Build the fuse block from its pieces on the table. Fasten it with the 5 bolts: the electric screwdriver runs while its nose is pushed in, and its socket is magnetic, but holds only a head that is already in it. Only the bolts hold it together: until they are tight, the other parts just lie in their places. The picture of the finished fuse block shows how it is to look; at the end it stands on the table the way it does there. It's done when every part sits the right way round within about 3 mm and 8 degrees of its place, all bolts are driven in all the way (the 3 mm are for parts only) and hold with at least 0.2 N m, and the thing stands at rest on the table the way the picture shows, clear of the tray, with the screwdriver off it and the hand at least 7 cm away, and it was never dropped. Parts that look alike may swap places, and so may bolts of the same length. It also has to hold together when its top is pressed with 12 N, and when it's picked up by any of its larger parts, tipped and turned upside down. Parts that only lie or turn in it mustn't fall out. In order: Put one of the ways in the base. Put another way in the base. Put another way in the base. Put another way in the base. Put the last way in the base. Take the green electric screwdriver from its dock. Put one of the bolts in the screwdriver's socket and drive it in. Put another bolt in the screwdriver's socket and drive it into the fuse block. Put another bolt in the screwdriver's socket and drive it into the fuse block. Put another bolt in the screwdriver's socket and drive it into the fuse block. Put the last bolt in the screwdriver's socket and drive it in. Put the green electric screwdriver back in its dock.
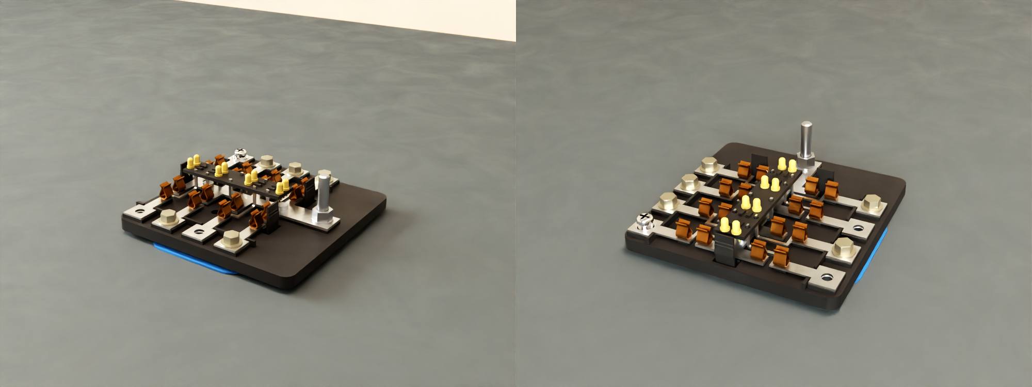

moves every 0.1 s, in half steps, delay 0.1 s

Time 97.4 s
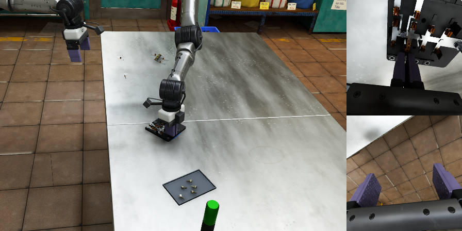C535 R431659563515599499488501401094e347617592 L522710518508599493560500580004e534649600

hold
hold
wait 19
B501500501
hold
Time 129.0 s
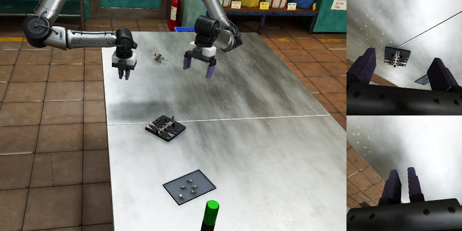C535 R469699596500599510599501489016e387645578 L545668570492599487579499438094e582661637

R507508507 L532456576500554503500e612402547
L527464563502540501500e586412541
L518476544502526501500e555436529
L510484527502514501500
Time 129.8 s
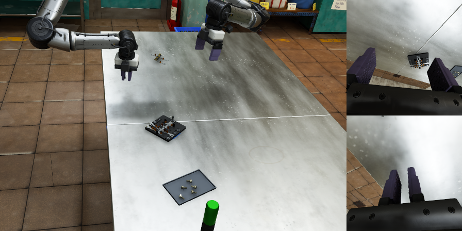C535 R471701598499599510600501493016e391647578 L552659587487599492549500413094e609638649

hold
B494500500
B480500500
B464500500
B451500500
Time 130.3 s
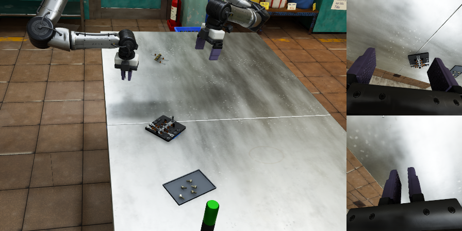C535 R471700599499600510600501493016e390647581 L552658588487599492549500413094e609637652

B447500500
B452500499
B465500499
B482500500
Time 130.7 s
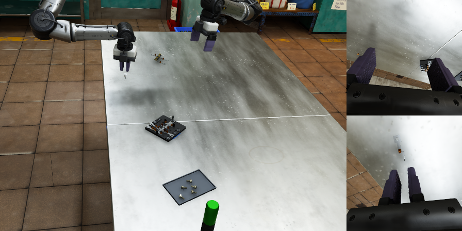C535 R466701621499599511600501493016e386647601 L547659610486599493549500413094e605637671

hold
hold
hold
hold
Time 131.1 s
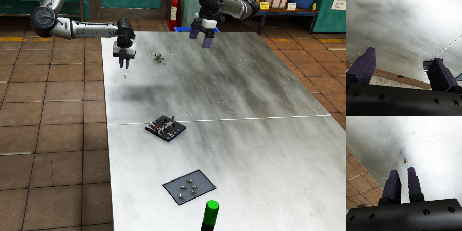C535 R465701624499599510600501493016e385647605 L547659613487599492549500413094e604637676

hold
hold
hold
hold
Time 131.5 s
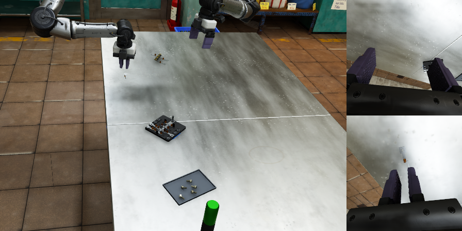C535 R465701624499599510600501493016e385647605 L547659613487599492549500413094e604637675

hold
hold
hold
hold
hold
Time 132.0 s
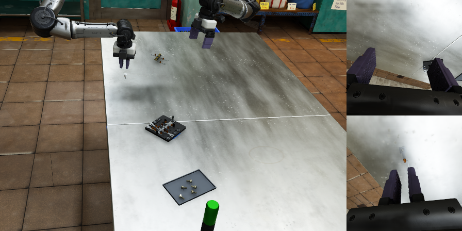C535 R465701624499599510600501493016e385647605 L547659613487599492549500413094e604637675

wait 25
R500512510
R503530524
R504542532500498500500
R503544531
R502538518
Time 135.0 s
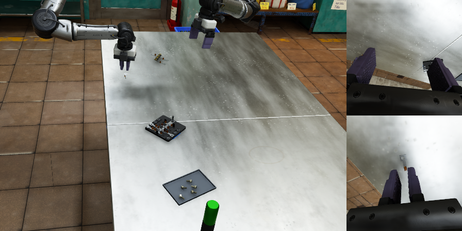C535 R466706628499599510600501494016e386650607 L547659613487599492549500413094e604637675

R500534507
R500528500
R500522500
R500514500
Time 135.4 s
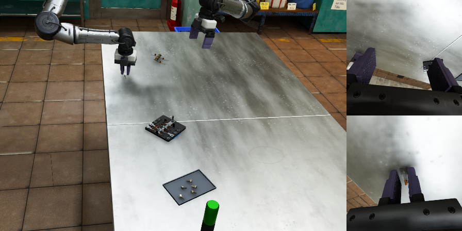C535 R466713631499599510600501494016e387653610 L547659613487599492549500413094e604637675

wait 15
R500502500
R500504500
hold
hold
hold
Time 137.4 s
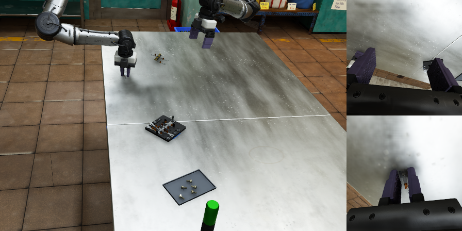C535 R466715631499599510600501494016e387653610 L547659613487599492549500413094e604637675

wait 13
R499500502
R500494503
R500492503
R500492500
R500496500
R500498500500500500484
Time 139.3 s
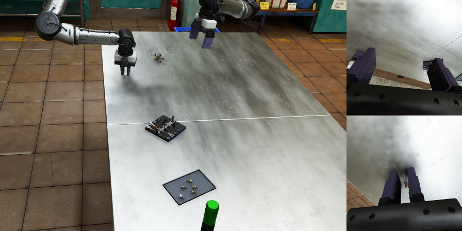C535 R466713631499599510600501494016e387653610 L547659613487599492549500413094e604637675

hold
hold
hold
hold
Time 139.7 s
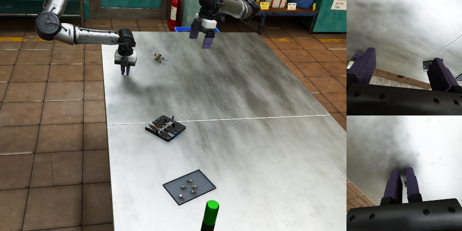C535 R466713631499599510600501494005e387653610 L547659613487599492549500413094e604637675

hold
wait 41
R500496500
R500486500
R502472497500498500500
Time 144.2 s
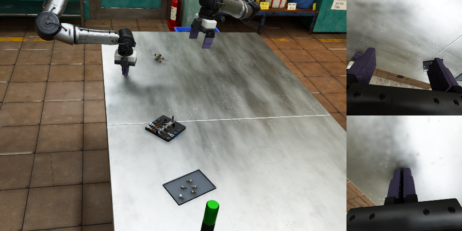C535 R466713631499599510600501494003e387653610 L547659613487599492549500413094e604637675

R508454489500492500500
R518444474500482500500
R535452454500472500500
R547470440502466501500
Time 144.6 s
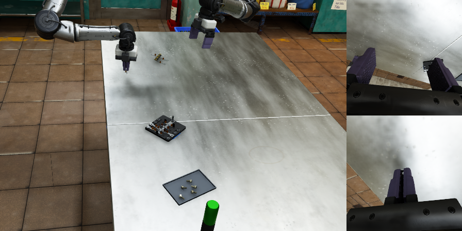C535 R468705629499599510600501500004e388649606 L547659613487599492549500413094e604637675

R550486435500462500500
R548494436500462500500
R543498439500462500500
R540500440500462500500
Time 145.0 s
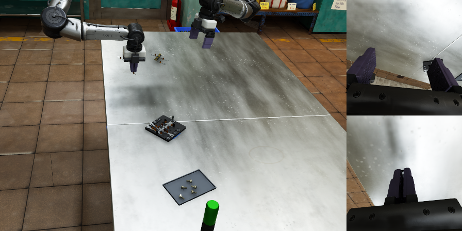C535 R477701616496599510597502526003e399643599 L547659613487599492549500413094e604637675

R540500443498462499500
R542500444498462499500
R542500444500462500500
R543500439500464500500
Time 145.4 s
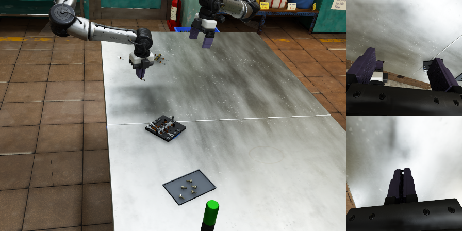C535 R486701604493599508586502551003e408638594 L547659613487599492549500413094e604637675

R546498435500464500500
R547498433498464499500
R546498437498468499500
R541498446498476499500
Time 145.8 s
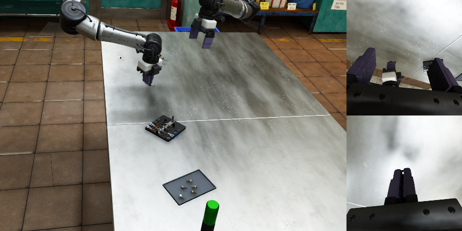C535 R496701590491599506568501573003e423632592 L547659613487599492549500413094e604637675

R530498460500484500500
R517500475500490500500
R507500490
hold
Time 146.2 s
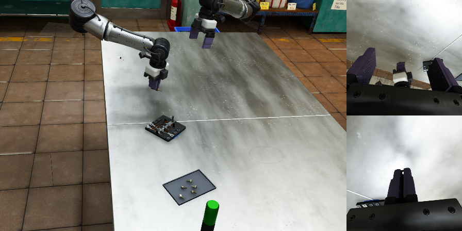C535 R501700582490599506560501580003e428631592 L547659613487599492549500413094e604637675

hold
hold
hold
B506500500
B518500500
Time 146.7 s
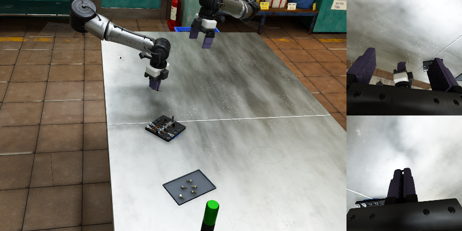C535 R502700582490599505560501580003e428631592 L547659613487599492549500413094e604637675

B532500500
R502496487 B546500500
B556500500
B562500500
